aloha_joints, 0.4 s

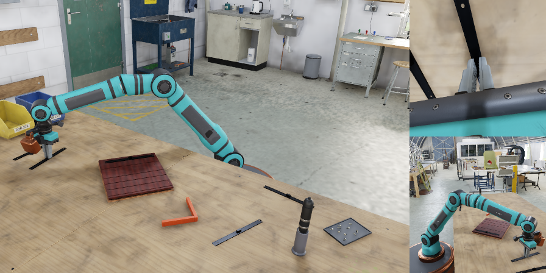R joints 39 35 70 0 74 -51, 779 -586 18, 0 0 -100, -20 98 0, 7. Base. Camera 1671 808 858, -77 -47 -43, -54 84 5
[0.685, 0.608, 1.218, 0.001, 1.290, -0.889, 0.06, 0.000, 0.000, 0.000]

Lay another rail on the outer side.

[0.686, 0.603, 1.200, 0.001, 1.314, -0.890, 0.00, 0.000, 0.000, 0.000]
